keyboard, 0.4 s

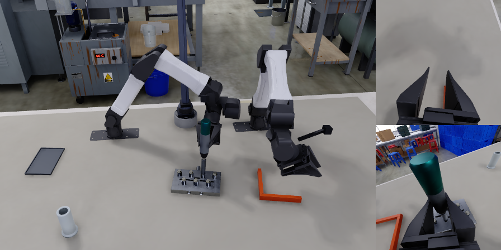R 44 681 852, -22 36 -91, -97 -3 22, 30. L 400 740 790, 59 79 -14, -23 0 -97, 40. Camera 847, -1 58 81, 100 1 0

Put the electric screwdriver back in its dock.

R> r8 s3 i1 l1 x10 L> x1
